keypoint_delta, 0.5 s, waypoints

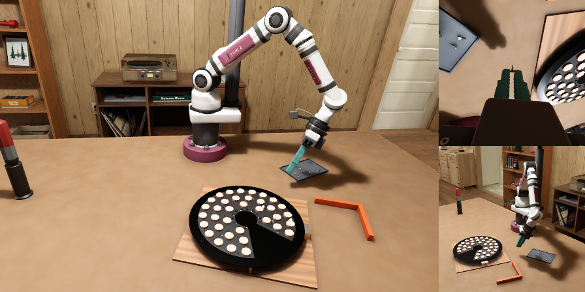R 246 453 747, -42 90 -13, -30 -27 -91, 6. Camera 520, 2 46 89, 100 -4 0

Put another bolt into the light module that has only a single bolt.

R481522412411435516424443524
